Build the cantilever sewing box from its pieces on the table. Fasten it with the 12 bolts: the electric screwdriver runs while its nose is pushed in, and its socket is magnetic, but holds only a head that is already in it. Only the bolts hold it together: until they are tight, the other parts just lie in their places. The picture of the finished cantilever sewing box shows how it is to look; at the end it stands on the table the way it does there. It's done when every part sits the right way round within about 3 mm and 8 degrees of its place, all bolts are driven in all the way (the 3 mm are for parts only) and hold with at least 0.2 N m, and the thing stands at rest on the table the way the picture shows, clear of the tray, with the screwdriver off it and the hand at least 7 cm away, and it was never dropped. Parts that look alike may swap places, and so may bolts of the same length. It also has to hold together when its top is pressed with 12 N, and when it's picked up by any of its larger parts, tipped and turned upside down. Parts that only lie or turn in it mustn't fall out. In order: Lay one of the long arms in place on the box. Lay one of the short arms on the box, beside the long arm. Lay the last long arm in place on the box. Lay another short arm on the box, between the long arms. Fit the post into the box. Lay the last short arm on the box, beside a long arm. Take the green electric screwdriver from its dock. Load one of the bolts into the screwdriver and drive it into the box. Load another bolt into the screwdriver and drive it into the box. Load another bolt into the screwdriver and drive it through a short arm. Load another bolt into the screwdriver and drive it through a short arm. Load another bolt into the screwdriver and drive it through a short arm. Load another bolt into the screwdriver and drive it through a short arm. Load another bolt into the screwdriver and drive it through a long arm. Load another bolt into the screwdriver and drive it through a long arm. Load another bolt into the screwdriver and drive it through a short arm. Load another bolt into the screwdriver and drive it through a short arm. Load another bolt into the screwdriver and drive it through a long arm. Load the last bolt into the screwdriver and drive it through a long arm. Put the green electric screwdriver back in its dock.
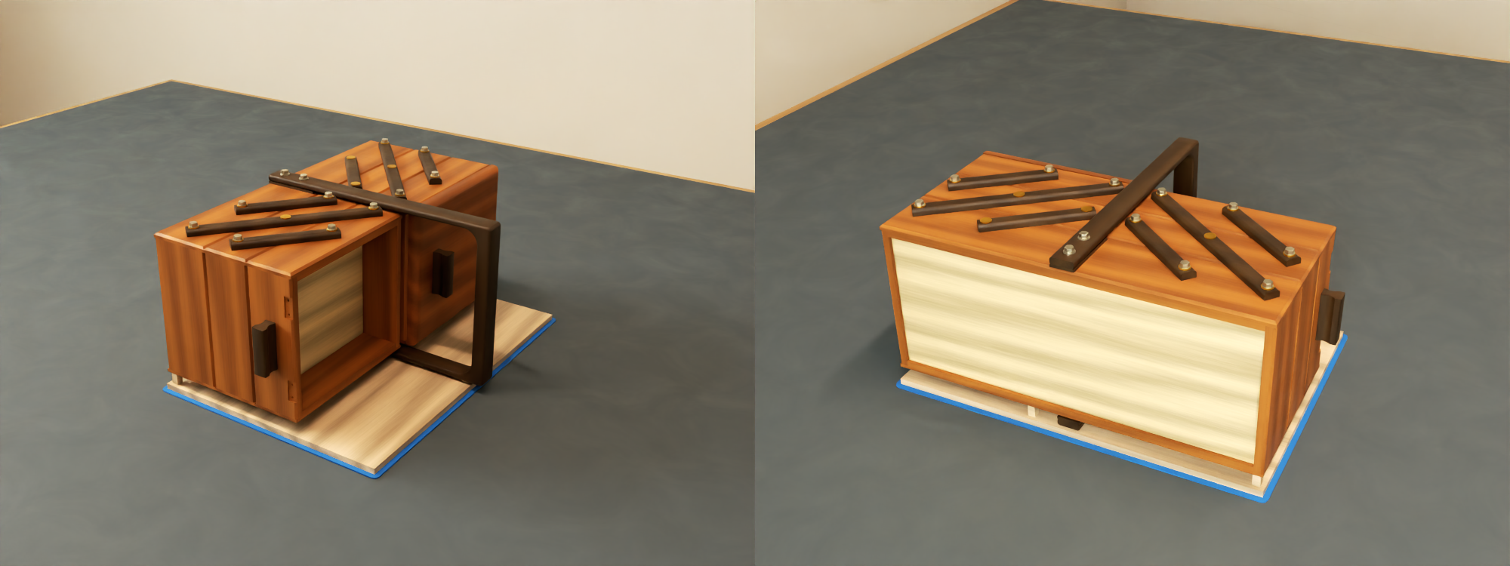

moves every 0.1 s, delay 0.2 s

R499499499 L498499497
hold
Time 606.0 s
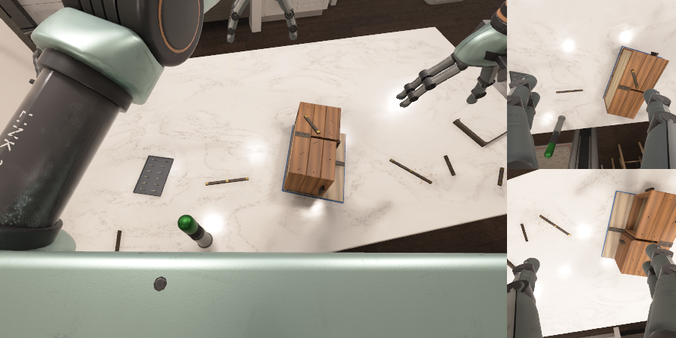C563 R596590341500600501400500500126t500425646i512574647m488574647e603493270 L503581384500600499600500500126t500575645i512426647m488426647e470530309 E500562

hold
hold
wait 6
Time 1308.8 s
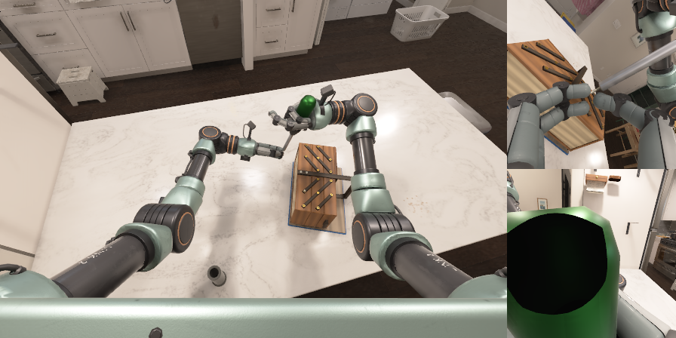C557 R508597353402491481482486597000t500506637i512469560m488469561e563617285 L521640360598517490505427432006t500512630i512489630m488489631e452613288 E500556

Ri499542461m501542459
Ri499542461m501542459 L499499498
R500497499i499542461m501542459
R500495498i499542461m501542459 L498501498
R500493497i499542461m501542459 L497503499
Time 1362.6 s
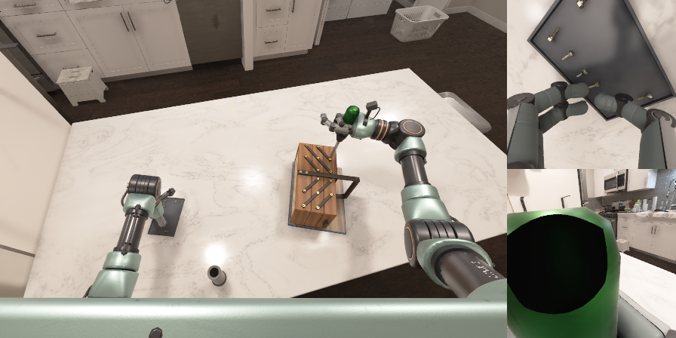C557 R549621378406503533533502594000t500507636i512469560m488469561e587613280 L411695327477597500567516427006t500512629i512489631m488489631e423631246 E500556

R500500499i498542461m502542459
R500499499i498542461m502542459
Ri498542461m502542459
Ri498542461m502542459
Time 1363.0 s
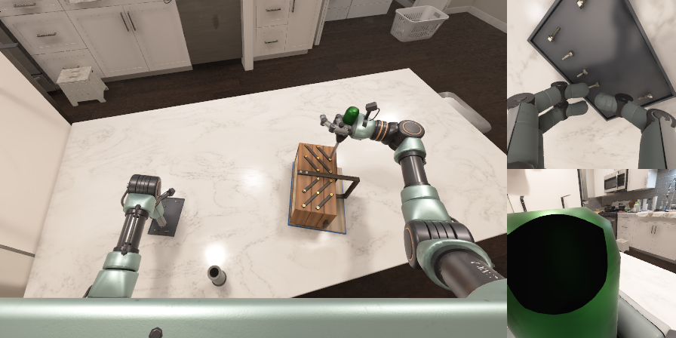C557 R549622378406503533533502594000t500506636i512469560m488469561e587614280 L411695327477597500567516427006t500512629i512489631m488489631e423631246 E500556

Ri498542461m502542459
Ri498542461m502542459
Ri498542461m502542459
R499501498i498542461m502542459
R499504498i498542461m502542459
R500505499i498542461m502542459 L500499499
R500506499i498542461m502542459
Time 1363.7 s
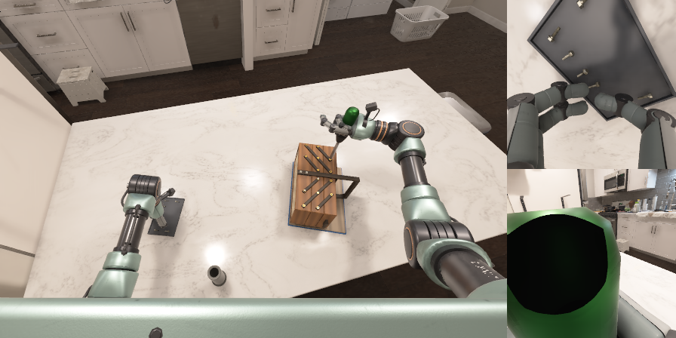C557 R549622378406503533533502594000t500506636i512469560m488469561e587614280 L411695327477597500567516427006t500512629i512489631m488489631e423631246 E500556

Ri498542461m502542459
R500505499i498542461m502542459
Ri498542461m502542459
Ri498542461m502542459
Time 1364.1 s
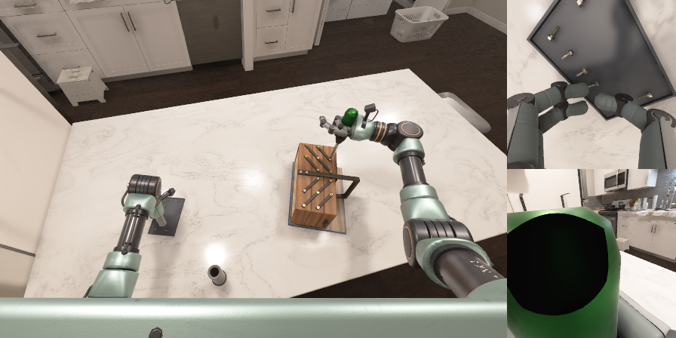C556 R549623378406504533533502594000t500506636i512469560m488469561e587613281 L411695327477597500567516427006t500512629i512489631m488489631e424631246 E500556

Ri498542461m502542459
Ri498542461m502542459
Rt500509496i498542461m502542459
R501504498i498542461m502542459
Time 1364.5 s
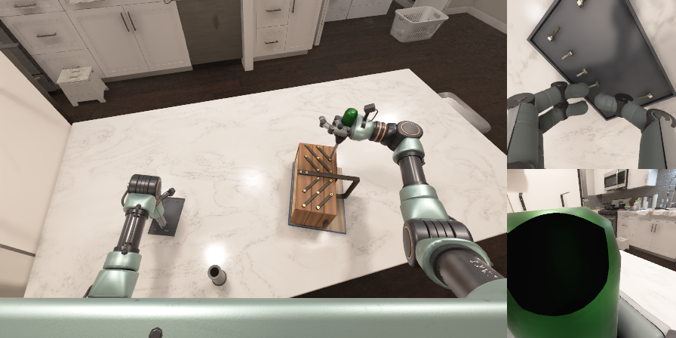C556 R549624378406504533533502594000t500506636i512469560m488469561e587613281 L411695327477597500567516427006t500512629i512489631m488489631e424631247 E500556

R501505498i498542461m502542459
R501506499i498542461m502542459
Ri498542461m502542459
Ri498542461m502542459
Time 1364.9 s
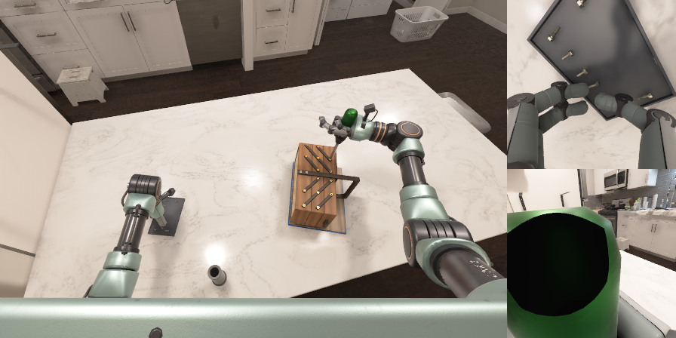C556 R549624378406504533533502594000t500506637i512469560m488469561e587613281 L411695327477597500567516427006t500512629i512489631m488489631e424631247 E500556

R501506498i498542461m502542459
Rt500510495i498542461m502542459
Ri498542461m502542459
Ri498542461m502542459
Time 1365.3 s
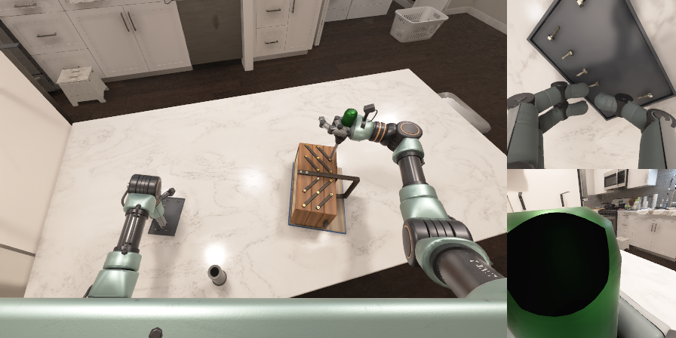C556 R549624379406505533533502594000t500506637i512469560m488469561e587613281 L411695327477597500567516427006t500512629i512489631m488489631e424631247 E500556

Ri498542461m502542459
Ri498542461m502542459
Ri498542461m502542459
R501506498i498542461m502542459
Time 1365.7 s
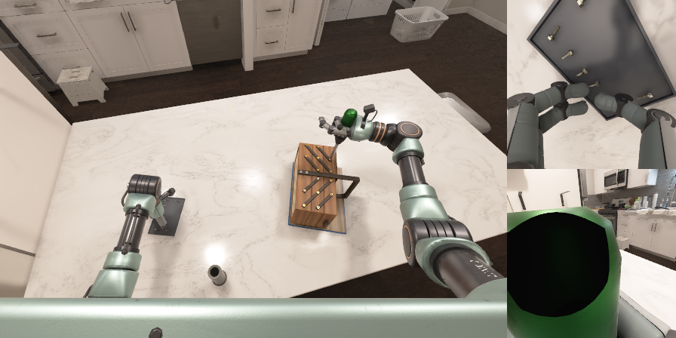C556 R549624378406505533533502594000t500506637i512469560m488469561e587613281 L411695327477597500567516427006t500512629i512489631m488489631e424631247 E500556

Ri498542461m502542459
Ri498542461m502542459
Ri498542461m502542459
Ri498542461m502542459
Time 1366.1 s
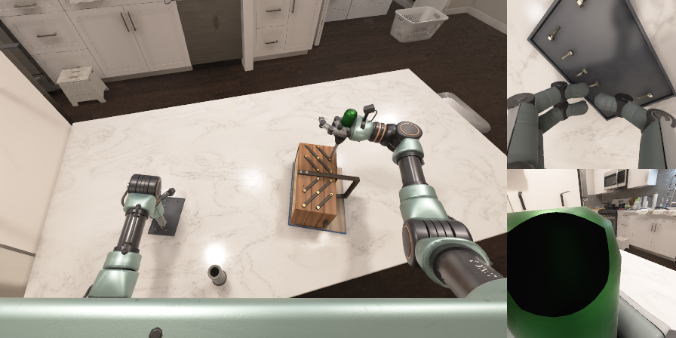C556 R549624378406505533533502594000t500506637i512469560m488469561e587613281 L411695327477597500567516427006t500512629i512489631m488489631e424631247 E500556

Rt500510494i498542461m502542459
Ri498542461m502542459
Ri498542461m502542459 L501501500
Ri498542461m502542459 L501502500
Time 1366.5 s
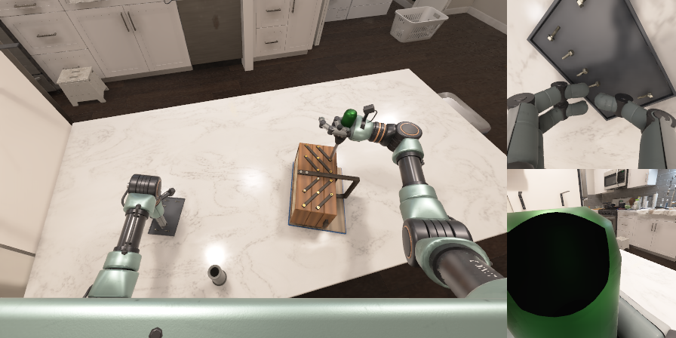C556 R549625378406505533533502594000t500506637i512469560m488469561e587613281 L411695327477597500567516427006t500512629i512489631m488489631e424631247 E500556

R501506498i498542461m502542459 L501502500
Ri498542461m502542459 L501502500
Rt500509496i498542461m502542459 L500502500
Ri498542461m502542459 L500502499
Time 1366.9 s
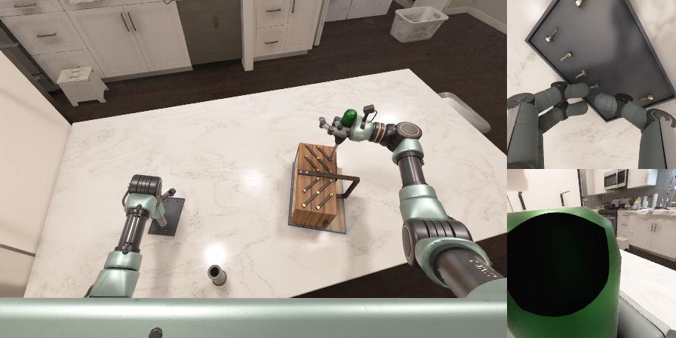C556 R549625378406505533533502594000t500507636i512469560m488469561e587613281 L411696327477597500567516427006t500512629i512489631m488489631e424631247 E500556

Ri498542461m502542459 L501503499
Ri498542461m502542459 L501503499
Ri498542461m502542459 L501502500
Ri498542461m502542459
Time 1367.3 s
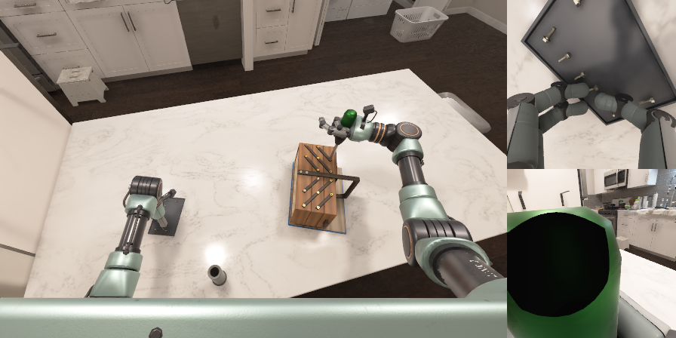C556 R549625378406505533533502594000t500507636i512469560m488469561e587613281 L411697327477597500567516427006t500512629i512489631m488489631e425631247 E500556

R501506498i498542461m502542459 L500501500
Ri498542461m502542459 L500501500
Ri498542461m502542459 L500501500
Ri498542461m502542459 L500502500
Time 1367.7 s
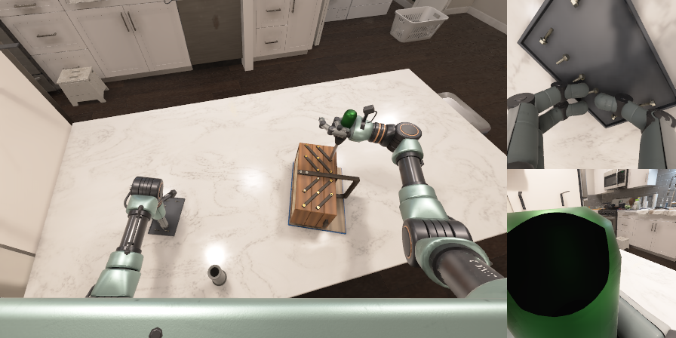C556 R549625378406505533533502594000t500506636i512469560m488469561e587613281 L411698327477597500567516427006t500512629i512489631m488489631e425631247 E500556

Ri498542461m502542459 L500499500
Ri498542461m502542459
R501506499i498542461m502542459 Lt500500501
Ri498542461m502542459
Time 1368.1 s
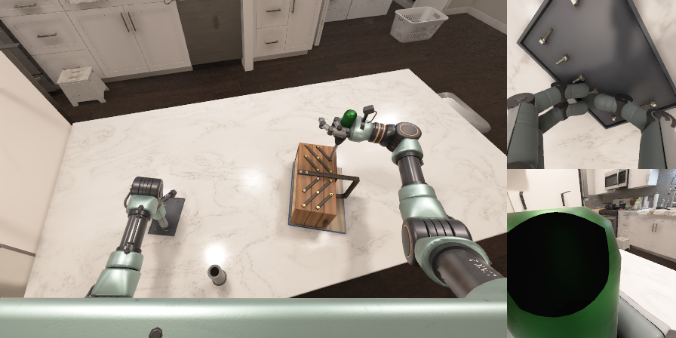C556 R549625378406504533533502594000t500507636i512469560m488469561e586613282 L411698328477597500567516427006t500512629i512489631m488489631e425631247 E500556

Ri498542461m502542459
Ri498542461m502542459
Rt500509496i498542461m502542459
Ri498542461m502542459
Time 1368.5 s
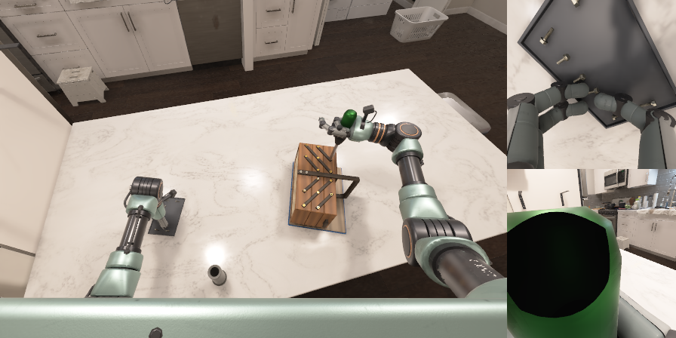C556 R549625379406505533533502594000t500507636i512469560m488469561e587613282 L411698327477597500567516427006t500512629i512489631m488489631e425631247 E500556

Ri498542461m502542459
Ri498542461m502542459
Ri498542461m502542459 Lt500501501
Ri498542461m502542459 Lt500501500
Ri498542461m502542459 Lt500498499i500502499m500502499
Rt500510495i498542461m502542459 L500501500t500496498i500503498m500503498
Ri498542461m502542459 Lt500495498i500504498m500504498
Ri498542461m502542459 L501500500t500496498i500504498
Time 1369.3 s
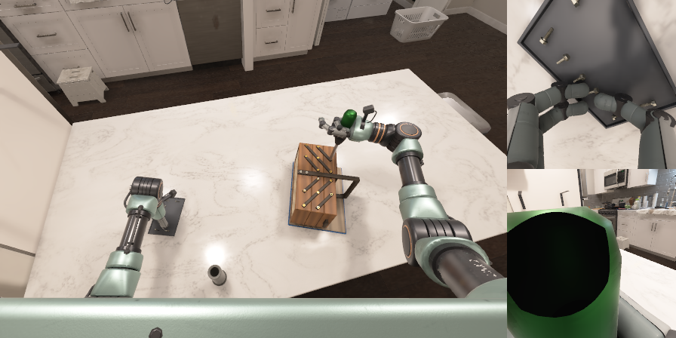C556 R549625379406505533533502594000t500506637i512469560m488469561e587613282 L411698327477597500567516427004t500511629i512490631m488490631e425631247 E500556

Ri498542461m502542459 Li500503499m500503499
Ri498542461m502542459 L501500499t500498499
Ri498542461m502542459 Li500502500m500502500
Ri498542461m502542459 L500501500t500499500
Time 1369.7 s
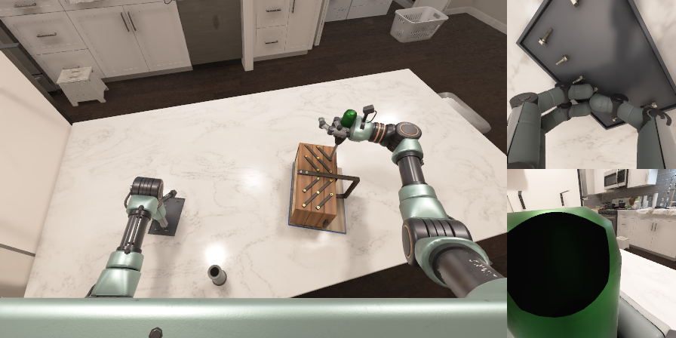C556 R549625379406505533533502594000t500506637i512469560m488469561e587613281 L411698327477597500567516427000t500507627i512494629m488493629e425631247 E500556

Ri498542461m502542459 Lt500500501i500500501
Ri498542461m502542459 Li500500501
Ri498542461m502542459 L501501499
Ri498542461m502542459
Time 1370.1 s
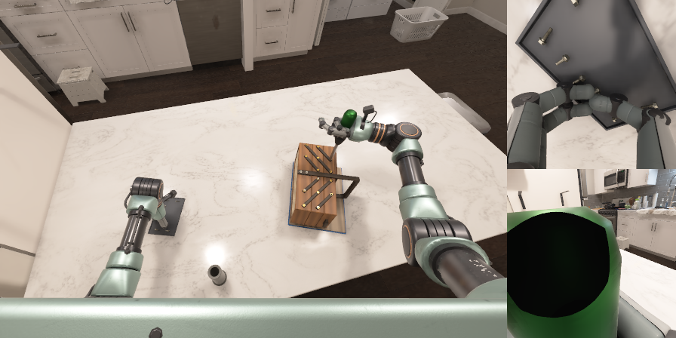C556 R549625379406505533533502594000t500506637i512469560m488469561e587613282 L411699328477597501567516427000t500506627i512495628m488495629e425631247 E500556

Rt500510494i498542461m502542459
Ri498542461m502542459 L501500499
Ri498542461m502542459
Ri498542461m502542459 Lt500499500
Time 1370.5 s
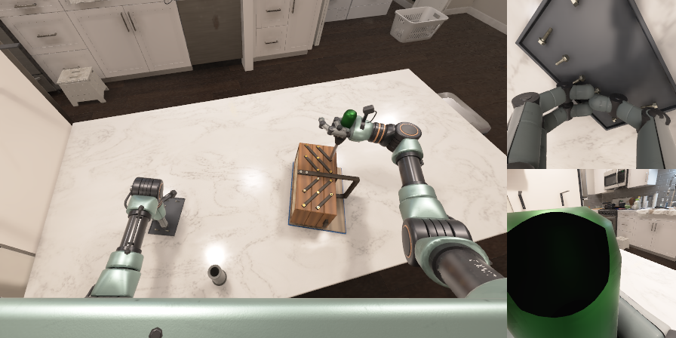C556 R549625379406505533533502594000t500507636i512469560m488469561e586613282 L411699328477597501567516427000t500506627i512495628m488495629e425631247 E500556

Ri498542461m502542459 Li500501501m500501500
Rt500509496i498542461m502542459
Ri498542461m502542459
Ri498542461m502542459
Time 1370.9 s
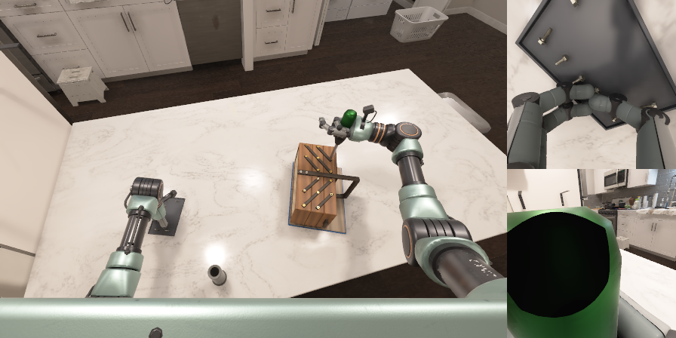C556 R549625379406505533533502594000t500507636i512469560m488469561e587613282 L411699327477597501567516427000t500506628i512495629m488495629e425631247 E500556

Ri498542461m502542459
Ri498542461m502542459 L500501500
Ri498542461m502542459
Ri498542461m502542459
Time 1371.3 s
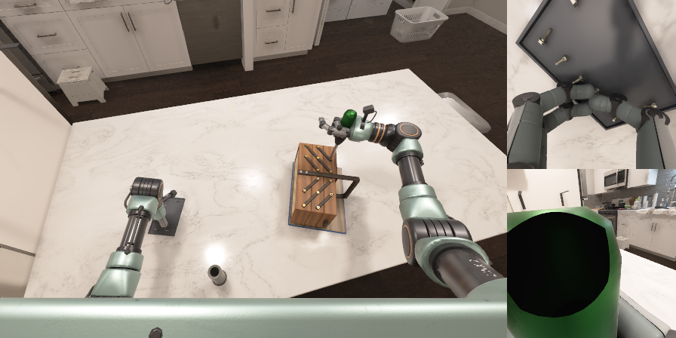C556 R549625379406505533533502594000t500506636i512469560m488469561e587613282 L411699327477597501567516427000t500506628i512495629m488495629e425631247 E500556

Ri498542461m502542459
Ri498542461m502542459
Ri498542461m502542459
Ri498542461m502542459
Ri498542461m502542459
Ri498542461m502542459
Ri498542461m502542459
Ri498542461m502542459
Ri498542461m502542459
Ri498542461m502542459
Ri498542461m502542459
Ri498542461m502542459
Ri498542461m502542459
Rt500509496i498542461m502542459
Ri498542461m502542459
Ri498542461m502542459
Ri498542461m502542459
Ri498542461m502542459
Ri498542461m502542459
Ri498542461m502542459
Rt500510495i498542461m502542459
Ri498542461m502542459
Ri498542461m502542459
Ri498542461m502542459
Ri498542461m502542459
Ri498542461m502542459
Ri498542461m502542459
Ri498542461m502542459
Ri498542461m502542459
Ri498542461m502542459
Ri498542461m502542459
Rt500510494i498542461m502542459
Ri498542461m502542459
Ri498542461m502542459
Ri498542461m502542459
Ri498542461m502542459
Rt500509496i498542461m502542459
Ri498542461m502542459
Ri498542461m502542459
Ri498542461m502542459
Ri498542461m502542459
Ri498542461m502542459
Ri498542461m502542459
Ri498542461m502542459
Ri498542461m502542459
Ri498542461m502542459
Ri498542461m502542459
Ri498542461m502542459
Ri498542461m502542459
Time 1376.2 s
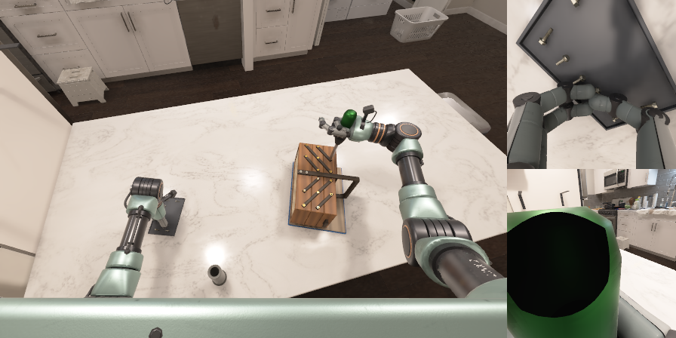C556 R549625379406505533533502594000t500506636i512469560m488469561e586613282 L411699328477597501567516427000t500506628i512495629m488495629e425631247 E500556

Ri498542461m502542459
Ri498542461m502542459
Ri498542461m502542459
Ri498542461m502542459
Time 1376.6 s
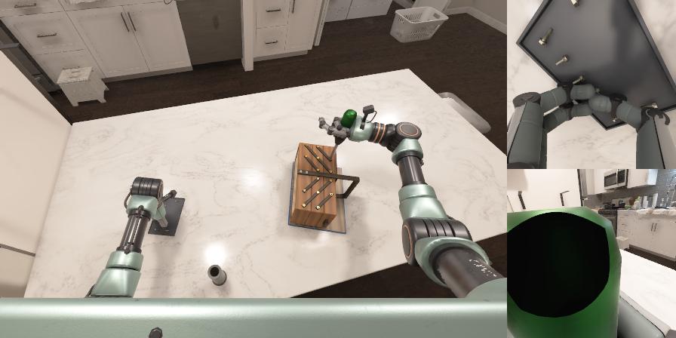C556 R549625379406505533533502594000t500506636i512469560m488469561e586613282 L411699328477597501567516427000t500506628i512495629m488495629e425631247 E500556

Ri498542461m502542459
Ri498542461m502542459
Ri498542461m502542459
Ri498542461m502542459
Ri498542461m502542459
Ri498542461m502542459
Rt500509496i498542461m502542459
Ri498542461m502542459
Ri498542461m502542459
Ri498542461m502542459
Ri498542461m502542459
Ri498542461m502542459
Ri498542461m502542459
R501504498i498542461m502542459 L501500499
R501501498t500510495i498542461m502542459 L501499499
R500498499i498542461m502542459 L500497499
R500496498i498542461m502542459 L500495499
R500493498i498542461m502542459 L499492499m500501500
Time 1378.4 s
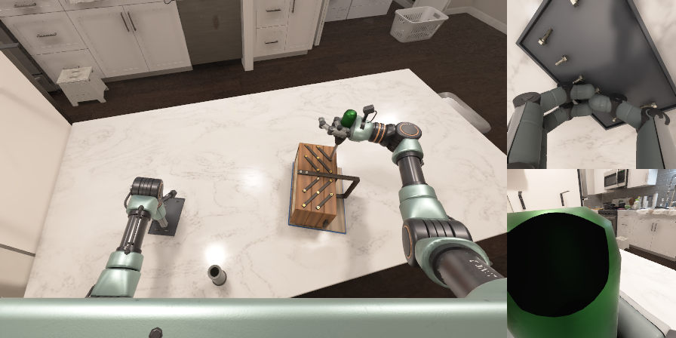C556 R549625378406505533533502594000t500506637i512469560m488469561e587613281 L411698327477597500567516427000t500506628i512495629m488495629e425631247 E500556

R500490498i498542461m502542459 L499491499t500499500
R500485499i498542461m502542459 L499489499
R499483498i498542461m502542459 L499487499i500501500
R493482496500499500500i498542461m502542459 L506488501499500497500t500498499
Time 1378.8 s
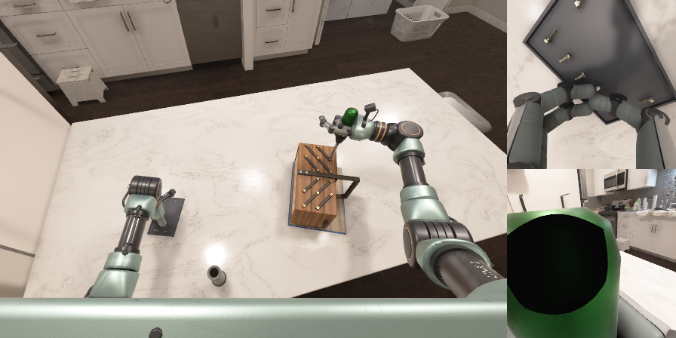C557 R549622378406503533533502594000t500506637i512469560m488469561e587614279 L411696326477597500567516427000t500506628i512495630m488495630e424631245 E500556

R484483493501499501500i498542461m502542459 L516491505498500492500
R474479490502498502500i498542461m502542459 L527490509498500488500
R468473488502498503500t500510494i498542461m502542459 L534486511498501484500m500502499
R462470485502498503500i498542461m502542459 L538484513498501482500
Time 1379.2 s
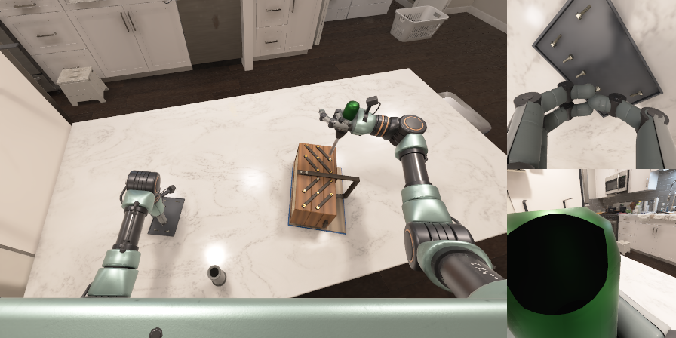C556 R546616377405502532532502595000t500506637i512469560m488469561e587615279 L414691328482598499567512427000t500505628i512495630m488495630e423631248 E500556

R459469483502498503500i498542461m502542459 L540485514497501481500
R461470483503498503500i498542461m502542459 L541486515497501480500
R463469484503499504500i498542461m502542459 L542484516498501480500
R467470485502499504500t500509496i498542461m502542459 L542484516498501480500
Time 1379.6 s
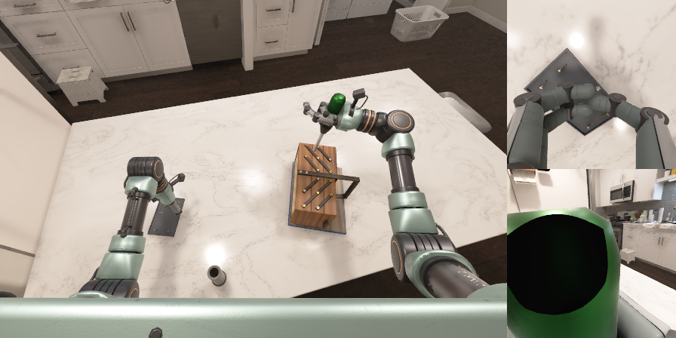C557 R532605372405497530530500595000t500507636i512469560m488469561e580620274 L429685333503600496567495426000t500505628i512495630m488496630e426630255 E500556

R472473485502499503500i498542461m502542459 L541484515497501480500
R479478487501500502500i498542461m502542459 L541484514497501481500
R483482489501500502500i498542461m502542459 L542483515498501481500
R489488492i498542461m502542459 L543483513498501481500
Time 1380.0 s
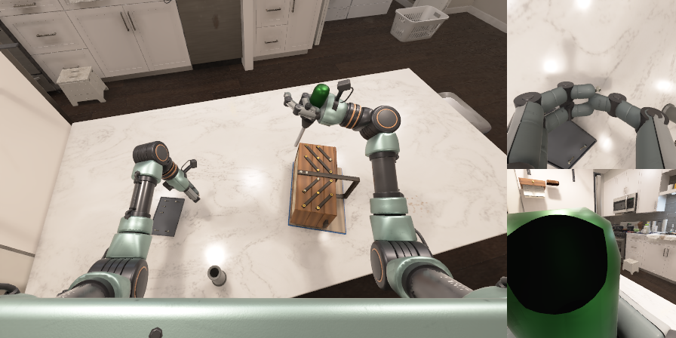C557 R516591365405489528529498596000t500507636i512469560m488469561e571623272 L450677341536593491560470426000t500505628i512495630m488496630e429627265 E500556

Ri498542461m502542459 L544483511498501481500
Ri498542461m502542459 L543482510498500481500
Ri498542461m502542459 L543481511498500481500
Ri498542461m502542459 L543480511498500481500
